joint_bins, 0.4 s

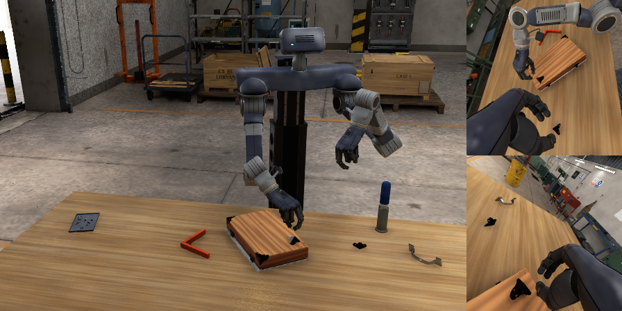R joints 8 39 3 76 35 -83 -48, 613 -169 126, 13 12 -98, 72 67 18, 12, tips 16 38 121, 23 65 125, 6 65 124, -9 40 62, -21 39 56. L joints 11 74 -38 80 63 -115 -23, 499 72 300, -6 29 -95, -29 91 30, 29, tips 15 -25 124, 24 -68 126, 7 -69 125, -10 -40 66, -21 -39 60. Torso joints 557. Base. Camera 2039 -572 946, -93 13 -35, 14 99 -1

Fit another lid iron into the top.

135 135 131 110 159 115 86 65 128 128 128 128 128 128 128 128 128 127 128 129 128 128 129 128 128 128 128 128 128 128 76 128 128 128 128 128 128 128 128 128 128 128 128 128 128 128 128 128 128 128
